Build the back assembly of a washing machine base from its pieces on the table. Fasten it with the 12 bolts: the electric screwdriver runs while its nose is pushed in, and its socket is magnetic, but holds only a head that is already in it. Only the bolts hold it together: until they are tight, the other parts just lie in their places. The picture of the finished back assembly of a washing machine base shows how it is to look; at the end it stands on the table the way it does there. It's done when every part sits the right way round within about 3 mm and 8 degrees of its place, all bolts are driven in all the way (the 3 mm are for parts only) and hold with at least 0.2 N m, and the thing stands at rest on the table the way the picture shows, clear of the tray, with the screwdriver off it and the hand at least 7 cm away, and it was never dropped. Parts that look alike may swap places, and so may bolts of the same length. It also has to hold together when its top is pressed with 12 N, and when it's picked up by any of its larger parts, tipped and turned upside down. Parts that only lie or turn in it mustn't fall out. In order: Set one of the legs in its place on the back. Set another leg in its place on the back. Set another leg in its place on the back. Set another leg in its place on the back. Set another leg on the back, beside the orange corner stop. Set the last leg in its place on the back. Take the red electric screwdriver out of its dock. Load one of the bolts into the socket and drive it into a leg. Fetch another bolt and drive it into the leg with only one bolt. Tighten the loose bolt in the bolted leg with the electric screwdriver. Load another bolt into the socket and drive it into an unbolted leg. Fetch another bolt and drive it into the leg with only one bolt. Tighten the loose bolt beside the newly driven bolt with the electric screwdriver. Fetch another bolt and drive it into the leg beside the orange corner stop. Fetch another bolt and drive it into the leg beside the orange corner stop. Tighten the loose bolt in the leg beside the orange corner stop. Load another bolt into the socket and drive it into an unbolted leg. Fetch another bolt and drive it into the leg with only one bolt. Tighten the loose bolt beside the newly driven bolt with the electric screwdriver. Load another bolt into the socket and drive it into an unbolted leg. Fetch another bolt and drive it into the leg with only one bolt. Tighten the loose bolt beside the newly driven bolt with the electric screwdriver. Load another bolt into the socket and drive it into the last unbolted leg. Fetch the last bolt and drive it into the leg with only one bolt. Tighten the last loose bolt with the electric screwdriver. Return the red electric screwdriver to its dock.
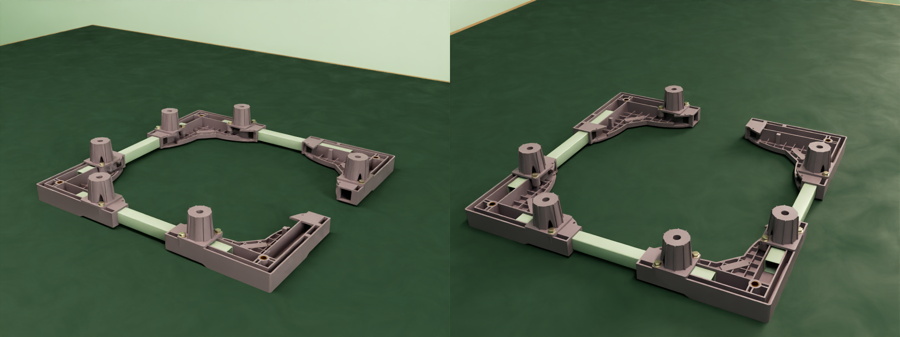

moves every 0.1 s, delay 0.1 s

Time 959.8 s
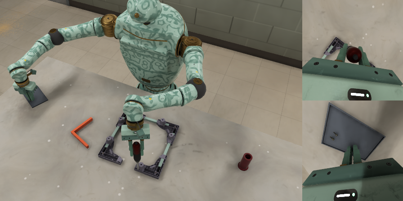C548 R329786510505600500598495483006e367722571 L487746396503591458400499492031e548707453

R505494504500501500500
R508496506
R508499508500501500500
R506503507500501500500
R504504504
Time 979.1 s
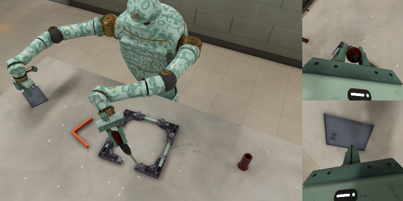C548 R331777508504600498590495457002e367719571 L471741404540569440410541487031e517703461

R504497498499495499500 L499498504501502500500
R508497495498488499500 L498497508504504501500
R512497491497480499500 L497496512506507502500
R517497488496473499500 L496495516508511502500
R522497484495466499500 L496495518509513502500
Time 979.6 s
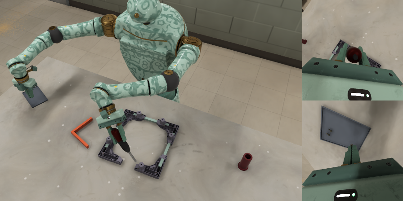C548 R335776504507600496598493483002e367718571 L469740409532575441408539500031e522701459

R526497481493461498500 L495494521511514503500
R527497481493460499500 L494493521511514503500
R528497482492460499500 L493492521510515503500
R529497484492460500500 L494492521509515504500
R530497486491460500500 L494493522509515504500
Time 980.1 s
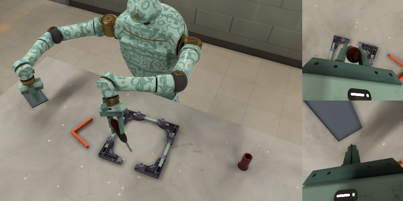C548 R349775494513599491585494553002e367719570 L466737419513586450410531531031e530700457

R530496486490460500500 L494494522509516504500
R530496486489461500500 L494494522508516505500
R531495486489461501500e500498499 L494494522508516505500
R533495487488461502500 L494493523507516505500
R533495488487461502500 L494493523507516505500
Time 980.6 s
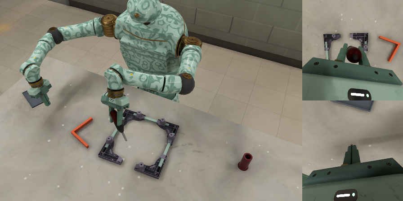C548 R365773486520597484528510595002e367719570 L463734430492592463421517559031e537702455

R533496489486461502500 L494492523506516506500
R533496490486462502500 L494492523505516506500
R533496491485463503500 L494492523505516507500
R533496492484463503500 L495492522505516507500
R533496493483463504500 L495493522504516507500
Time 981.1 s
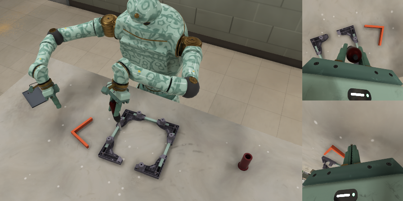C548 R383771481529593476461534585002e367721569 L460731442472593477441502581031e543706453

R534497494482463504500 L494492522503516508500
R535497496481464504500 L494492522503516508500
R534496497480465504500 L495492522503516508500
R534496498479465504500 L494492523502516509500
R533495497478466504500 L494491522502516509500
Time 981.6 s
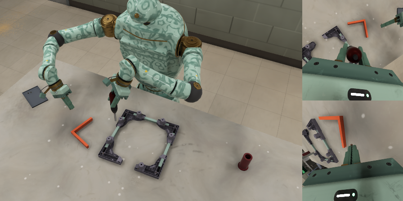C548 R401770478540586468418550529002e368724569 L457728453454588492467491594031e546713453

R534495498477466504500 L494491522502515510500
R534495500477467504500 L494491522501515510500
R535495502476468505500 L495491522501515511500
R534495503474469505500 L495491522500515511500e499522503
R534494504473469505500 L495492522500514511500
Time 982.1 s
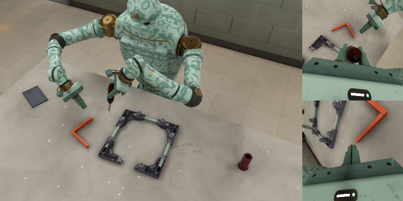C548 R418767478555574461418538458002e369729568 L453724464438578509497486599031e546722453

R534494505472470504500 L494492522500513511500
R531495506473472504500 L494495520500512510500
R527496506476476504500 L494499517500510509500
R522496505480481503500 L494504515500507507500
R515497504486487502500 L494509511500504504500
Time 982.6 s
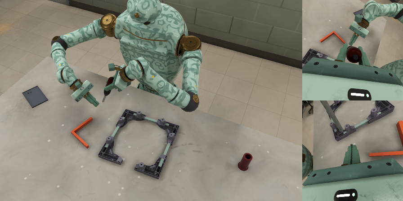C548 R433765481568561460447503415002e370734569 L450723473429567521518488598031e544732455

R509498503491492501500 L495510507
L497508503500501501500
R501499500499499500500 L499504501
R500499500
hold
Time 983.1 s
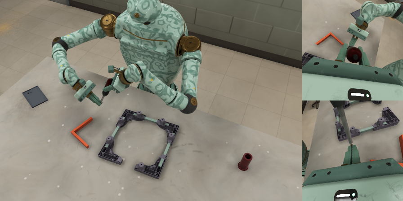C548 R436765481571558460453496412002e370735569 L448727474428566523520488597031e543736457

L500499501
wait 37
L501499500
L501501500
L502502501
L502503501
L502502501
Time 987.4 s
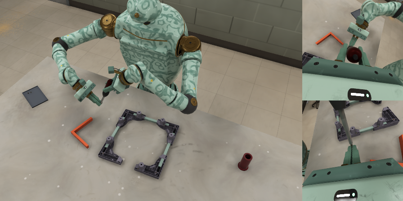C548 R436765481571558460453496412002e370735569 L448728474428566523520488597031e544737457

L501501501
L501501501
hold
hold
hold
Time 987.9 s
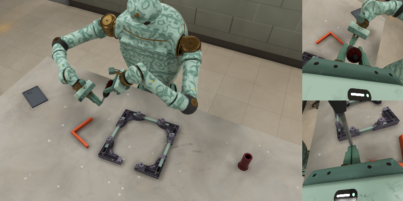C548 R436765481571558460453496412002e370735569 L448729475428566523520488597031e544738457

L500499502
hold
L499499501
hold
hold
L500500500
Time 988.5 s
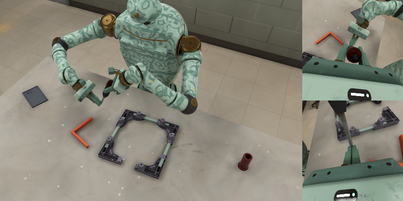C548 R436765481570559460453496412002e370735569 L448729475428566523520488597031e544738457

L500501501
L500502501
L499503502
L498504502
L498505502
hold
